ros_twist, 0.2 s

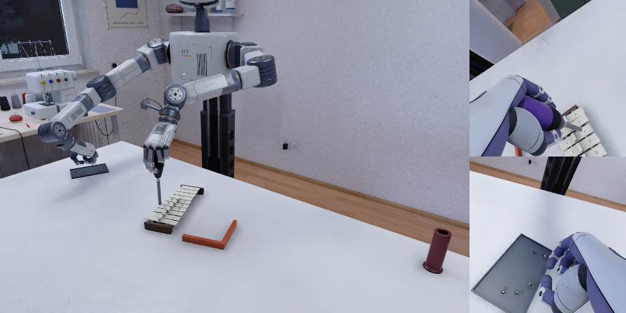R 537 -311 54, -18 -26 -95, -82 57 0, 2, tips 17 35 106, 19 60 108, 7 43 74, -10 40 66, -21 39 60. L 704 151 190, -1 0 -100, -100 0 1, 27, tips 15 -23 124, 23 -65 125, 6 -65 125, -10 -44 56, -22 -42 51. Base. Camera 1510 714 617, -87 -33 -38, -36 93 1

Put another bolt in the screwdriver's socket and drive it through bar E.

right_twist: {linear: {x: 0.007, y: -0.038, z: -0.032}, angular: {x: -0.03, y: -0.01, z: 0.71}}
right_gripper: {position: 0.002}
right_thumb: {thumb_x: 0.000, thumb_y: 0.000, thumb_z: 0.000}
right_index: {index_x: 0.000, index_y: 0.000, index_z: 0.000}
right_middle: {middle_x: 0.000, middle_y: 0.000, middle_z: 0.000}
right_ring: {ring_x: 0.000, ring_y: 0.000, ring_z: 0.000}
right_little: {little_x: 0.000, little_y: 0.000, little_z: 0.000}
left_twist: {linear: {x: 0.000, y: 0.000, z: 0.000}, angular: {x: 0.00, y: 0.00, z: 0.00}}
left_gripper: {position: 0.012}
left_thumb: {thumb_x: 0.000, thumb_y: 0.000, thumb_z: 0.000}
left_index: {index_x: 0.000, index_y: 0.000, index_z: 0.000}
left_middle: {middle_x: 0.000, middle_y: 0.000, middle_z: 0.000}
left_ring: {ring_x: 0.000, ring_y: 0.000, ring_z: 0.000}
left_little: {little_x: 0.000, little_y: 0.000, little_z: 0.000}
cmd_vel: {linear: {x: 0.000, y: 0.000}, angular: {z: 0.00}}
